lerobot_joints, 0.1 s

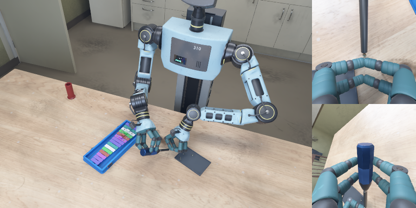R joints 13 1 -22 107 23 -63 121, 556 6 140, 62 56 -55, 14 -76 -63, 21, tips 19 -17 128, 19 20 131, -19 21 131, -19 -17 129. L joints 44 42 -80 120 -156 68 -35, 436 64 28, 48 -22 -85, -43 -90 -1, 0, tips 19 5 108, 19 -4 108, -19 -5 109, -19 5 109. Torso joints 674. Base. Camera 1144 276 987, -68 -29 -67, -42 91 3
{"right_j1.pos": 13.2, "right_j2.pos": 1.0, "right_j3.pos": -21.8, "right_j4.pos": 106.6, "right_j5.pos": 22.9, "right_j6.pos": -63.5, "right_j7.pos": 121.1, "right_grip.pos": 18, "right_thumb_x.pos": 18.8, "right_thumb_y.pos": -16.9, "right_thumb_z.pos": 128.4, "right_index_x.pos": 18.6, "right_index_y.pos": 19.8, "right_index_z.pos": 130.7, "right_middle_x.pos": -18.6, "right_middle_y.pos": 20.7, "right_middle_z.pos": 130.7, "right_ring_x.pos": -18.6, "right_ring_y.pos": -16.8, "right_ring_z.pos": 128.9, "left_j1.pos": 44.1, "left_j2.pos": 42.2, "left_j3.pos": -79.8, "left_j4.pos": 119.7, "left_j5.pos": -156.1, "left_j6.pos": 68.0, "left_j7.pos": -34.9, "left_grip.pos": 0, "left_thumb_x.pos": 18.6, "left_thumb_y.pos": 5.0, "left_thumb_z.pos": 107.8, "left_index_x.pos": 18.6, "left_index_y.pos": -4.0, "left_index_z.pos": 107.8, "left_middle_x.pos": -18.6, "left_middle_y.pos": -5.3, "left_middle_z.pos": 109.0, "left_ring_x.pos": -18.6, "left_ring_y.pos": 5.4, "left_ring_z.pos": 108.7, "t1.pos": 673.6, "forward.pos": 0.0, "left.pos": 0.0, "turn_left.pos": 0.0}

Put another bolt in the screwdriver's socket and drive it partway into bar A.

{"right_j1.pos": 13.4, "right_j2.pos": 0.7, "right_j3.pos": -22.1, "right_j4.pos": 106.9, "right_j5.pos": 21.7, "right_j6.pos": -64.2, "right_j7.pos": 121.8, "right_grip.pos": 5, "right_thumb_x.pos": 18.7, "right_thumb_y.pos": 4.9, "right_thumb_z.pos": 118.4, "right_index_x.pos": 18.6, "right_index_y.pos": -18.2, "right_index_z.pos": 107.8, "right_middle_x.pos": -18.6, "right_middle_y.pos": -17.3, "right_middle_z.pos": 108.1, "right_ring_x.pos": -18.6, "right_ring_y.pos": 17.3, "right_ring_z.pos": 108.5, "left_j1.pos": 44.2, "left_j2.pos": 42.2, "left_j3.pos": -79.7, "left_j4.pos": 119.8, "left_j5.pos": -156.1, "left_j6.pos": 68.2, "left_j7.pos": -34.9, "left_grip.pos": 0, "left_thumb_x.pos": 18.6, "left_thumb_y.pos": 1.2, "left_thumb_z.pos": 104.9, "left_index_x.pos": 18.6, "left_index_y.pos": 2.2, "left_index_z.pos": 102.9, "left_middle_x.pos": -18.6, "left_middle_y.pos": 3.4, "left_middle_z.pos": 102.1, "left_ring_x.pos": -18.6, "left_ring_y.pos": -2.3, "left_ring_z.pos": 102.8, "t1.pos": 673.7, "forward.pos": 0.0, "left.pos": 0.0, "turn_left.pos": 0.0}
